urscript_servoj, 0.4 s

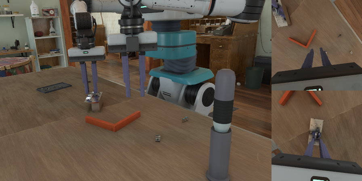R joints 92 1 -105 72 -83 77 15, 476 39 62, -1 -1 -100, 82 -58 0, 23. L joints 74 58 -70 98 83 -98 93, 470 327 120, 0 0 -100, -81 58 0, 29. Torso joints 322. Base. Camera 829 835 323, -55 -78 -30, -81 59 -5
servoj([1.5979, 0.0121, -1.8331, 1.2481, -1.4536, 1.3481, 0.2624]) # right
rq_move(210) # right
servoj([1.2897, 1.0151, -1.2206, 1.7152, 1.4413, -1.7027, 1.6153]) # left
rq_move(198) # left
set_torso([0.322])
set_base([0.000, 0.000, 0.0000])

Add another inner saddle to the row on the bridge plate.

servoj([1.5868, 0.0060, -1.8391, 1.2384, -1.4612, 1.3383, 0.2608]) # right
rq_move(255) # right
servoj([1.2895, 1.0149, -1.2207, 1.7141, 1.4413, -1.7022, 1.6143]) # left
set_base([0.000, 0.000, 0.0001])
